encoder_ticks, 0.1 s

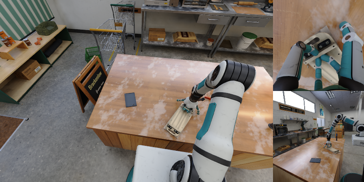R joints 15 53 99 0 28 -163, 574 -143 21, 0 0 -100, -85 53 0, 12, tips 0 -13 133, 89 -29 145, 9 11 133, -8 11 132, -99 -32 140. Torso joints 720. Base. Camera 18 197 900, 61 9 -78, 15 -99 0
2224,2646,3174,2045,2369,193,12,0,-13,133,89,-29,145,9,11,133,-8,11,132,-99,-32,140,720,0,0,2048

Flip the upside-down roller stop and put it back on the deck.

2224,2649,3173,2045,2368,193,0,0,-9,130,89,-29,145,9,7,131,-8,6,129,-99,-32,141,720,0,0,2048
